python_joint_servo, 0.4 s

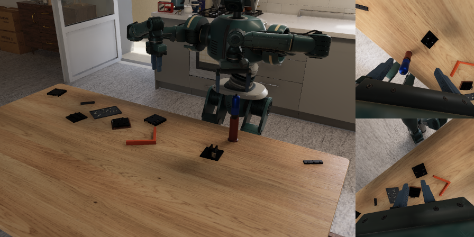R joints 84 69 -62 130 -77 108 -97, 327 -268 1023, 0 1 -100, 35 94 1, 32. L joints 109 44 -94 114 -74 93 103, 397 157 1029, 0 0 -100, 55 -83 0, 107. Torso joints 365. Base. Camera 1618 671 1551, -75 -48 -45, -54 84 0
right.servo_j([1.459, 1.203, -1.091, 2.266, -1.351, 1.879, -1.696])
right.gripper.move(0.032)
left.servo_j([1.900, 0.768, -1.640, 1.984, -1.292, 1.626, 1.799])
left.gripper.move(0.107)
torso.move(0.365)
base.move(0.000, 0.000, 0.000)

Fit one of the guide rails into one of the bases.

right.servo_j([1.458, 1.206, -1.090, 2.266, -1.351, 1.878, -1.699])
left.servo_j([1.901, 0.765, -1.640, 1.983, -1.292, 1.627, 1.801])
base.move(-0.010, 0.071, 0.000)
